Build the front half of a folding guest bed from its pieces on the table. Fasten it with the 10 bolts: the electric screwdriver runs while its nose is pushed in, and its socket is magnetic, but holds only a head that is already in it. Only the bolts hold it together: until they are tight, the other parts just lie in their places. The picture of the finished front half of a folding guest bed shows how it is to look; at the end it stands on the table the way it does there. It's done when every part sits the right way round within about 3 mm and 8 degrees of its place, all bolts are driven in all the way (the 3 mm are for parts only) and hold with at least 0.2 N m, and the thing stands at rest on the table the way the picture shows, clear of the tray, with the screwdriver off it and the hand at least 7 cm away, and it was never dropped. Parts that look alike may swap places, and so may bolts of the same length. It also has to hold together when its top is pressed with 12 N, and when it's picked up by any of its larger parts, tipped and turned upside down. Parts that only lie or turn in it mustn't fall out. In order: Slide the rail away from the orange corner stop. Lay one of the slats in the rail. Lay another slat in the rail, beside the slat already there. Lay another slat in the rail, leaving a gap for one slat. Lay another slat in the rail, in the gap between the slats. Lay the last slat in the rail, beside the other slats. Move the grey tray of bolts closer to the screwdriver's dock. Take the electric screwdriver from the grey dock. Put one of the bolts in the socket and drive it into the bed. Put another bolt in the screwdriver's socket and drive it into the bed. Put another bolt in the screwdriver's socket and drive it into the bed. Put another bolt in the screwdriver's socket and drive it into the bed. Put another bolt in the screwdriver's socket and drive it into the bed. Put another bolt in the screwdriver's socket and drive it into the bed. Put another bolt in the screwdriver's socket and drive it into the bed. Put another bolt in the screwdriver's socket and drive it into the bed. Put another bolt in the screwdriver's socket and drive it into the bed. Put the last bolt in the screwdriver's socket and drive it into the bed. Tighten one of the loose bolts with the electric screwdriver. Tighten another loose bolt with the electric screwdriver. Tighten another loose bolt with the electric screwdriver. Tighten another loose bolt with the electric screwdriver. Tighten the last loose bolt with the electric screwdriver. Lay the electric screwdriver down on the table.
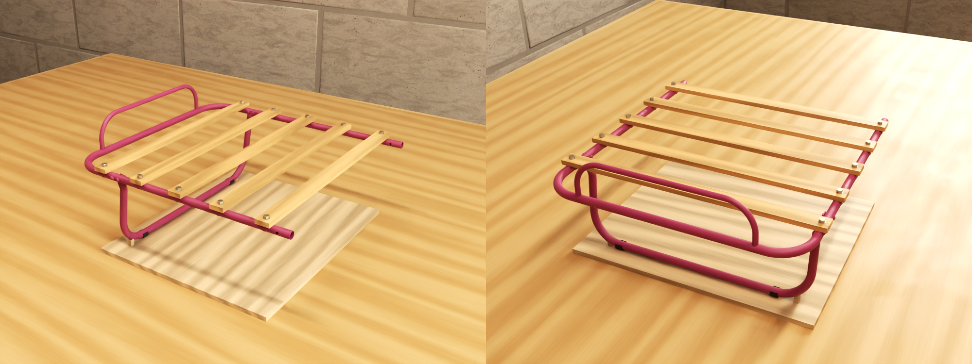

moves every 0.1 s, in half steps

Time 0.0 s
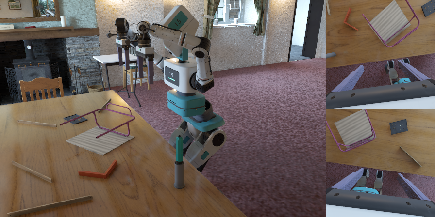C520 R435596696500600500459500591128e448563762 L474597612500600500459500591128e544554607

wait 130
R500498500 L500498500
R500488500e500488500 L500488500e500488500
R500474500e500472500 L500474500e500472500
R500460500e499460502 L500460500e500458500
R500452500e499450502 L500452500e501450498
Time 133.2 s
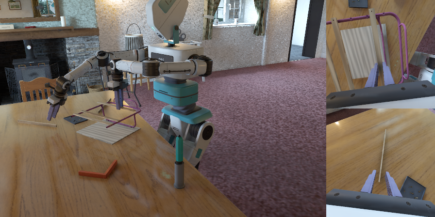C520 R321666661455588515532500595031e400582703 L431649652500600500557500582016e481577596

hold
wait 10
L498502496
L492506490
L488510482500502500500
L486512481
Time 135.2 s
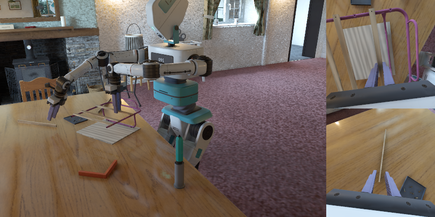C520 R321666661455588515532500595032e400582703 L428653647500600500557500582016e482579595

hold
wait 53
R500504500 L500500500500500500515
R500516500 L500500500500500500513
R501530498500500500496
R501540498
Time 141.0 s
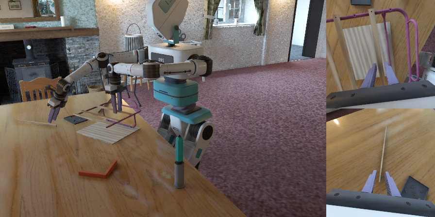C520 R321671660456588515532500595032e400584702 L428653647500600500557500582029e482579595

R500540500500500500492
R502534501
R502522501
R500510500
hold
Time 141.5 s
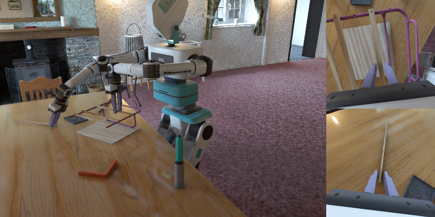C520 R321678661456588515532500595024e401589700 L428653647500600500557500582029e482579595

hold
R500500500500498500476
R499500502
hold
hold
hold
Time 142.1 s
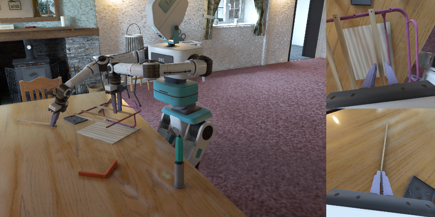C520 R321677661455588514531500595005e401589700 L428653647500600500557500582029e482579595

hold
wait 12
R500492500 L500492500
R501474498 L499474502
R506452499 L498452499502496501500
R513432499498498499500 L497432491507488504500
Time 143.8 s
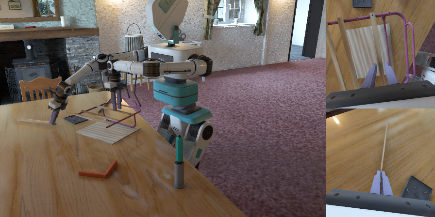C520 R322672660455588514531500595005e400585702 L428647647499600501556500583029e482576595

R532428492495492494500 L492428476513476509503
R560434480488486489500 L488436458521460512500
R581444473485480487500 L485442447527452514505
R592450471483478486500e499450572 L483444443531450511500
R596452469483476486500 L483444443532450510500
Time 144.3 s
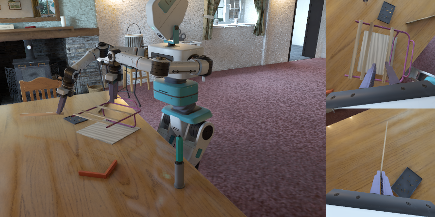C520 R339655655461592498517509598005e399569720 L424629636485597519523485596034e494572578

R593452466482476488500 L484442446533452508500
R592452468480476487500 L484440446535452505504
R593450469479476488500 L484440446538452501500
R593450469480476491500 L484440446539454500500
R595448467480476491500 L484440446542456499500
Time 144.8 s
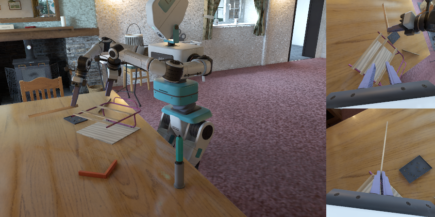C520 R365641647473592473496527596005e401564737 L419613621468586540480453586038e508574565

R595448467478476493500e511492541 L485442447540460498503
R595446467477476494500 L488448453537466496500
R596446466477476494500 L491458463531472497500
R595448467477476494500 L492470473523480499500
R593450469476476496500 L495482482514490497500
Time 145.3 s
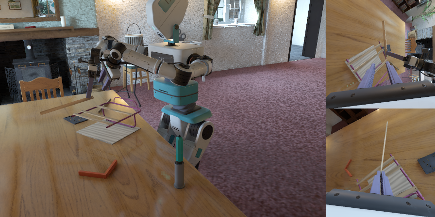C520 R391626638486585450477547585005e403564747 L416599609455572554457430557041e516577561

R592450471475478498500e510500524 L497492493506496499500
R595450470476478500500 L499500502500500500504
R596448469476478500500 L500500500500500500500
R591448470476480500500 L500500500
R581452473476484500500 L500500500500500500497
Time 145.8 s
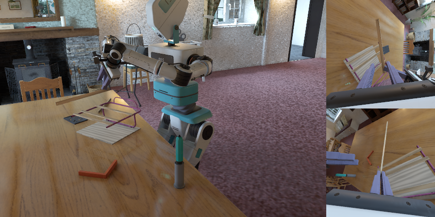C520 R417611629498571430461564566005e405563751 L416598608455570555455429554045e516577561

R567460480480486501500
R548472487486490503500e502492501
R528482490492494502500
hold
hold
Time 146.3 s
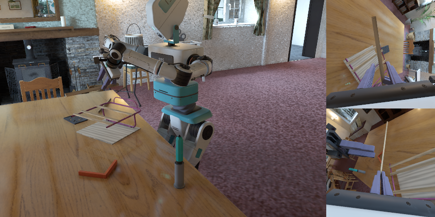C520 R428604626503563422455571555005e406562751 L416598608455571555455429554042e516577561

hold
R500500500
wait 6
L499502502
L494510508
L489522517500500500494
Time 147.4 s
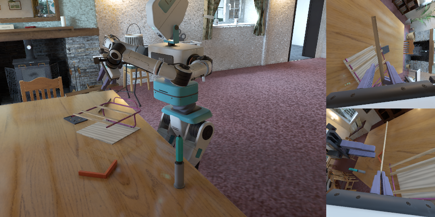C520 R428604626503563422455571555005e405562751 L415599609455570555455429554042e516578561

L484530520
L480532523500500500488
L484526520
L488520514
L493510507
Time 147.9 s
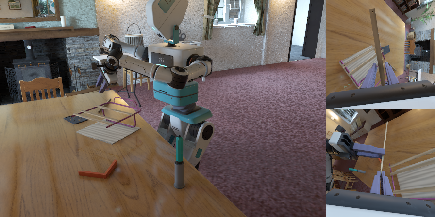C520 R428604626503563422455571555005e405562751 L411607614455571555455429554030e512581563

hold
hold
L502500501500500500470
hold
L500500500
